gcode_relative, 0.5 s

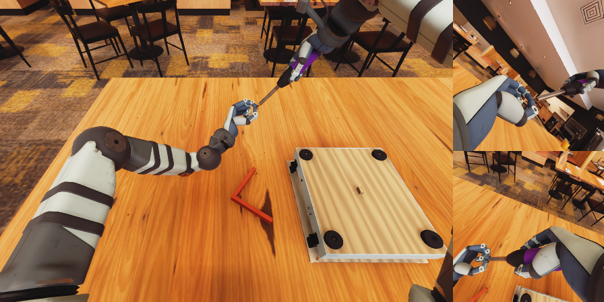R 609 -162 293, -13 46 -88, 94 -22 -26, 24, tips 6 11 104, 17 48 106, 4 47 106, -11 40 102. L 593 -91 199, 18 -94 29, -95 -24 -18, 0, tips 15 -34 90, 16 -44 92, 6 -37 57, -8 -35 51. Base. Head 0 50. Camera 133 -1 556, 64 0 -77, 0 -100 0

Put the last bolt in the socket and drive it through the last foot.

T1 G91 G1 X0.0 Y0.0 Z0.0 A0.0 B0.0 C0.0 S9.0
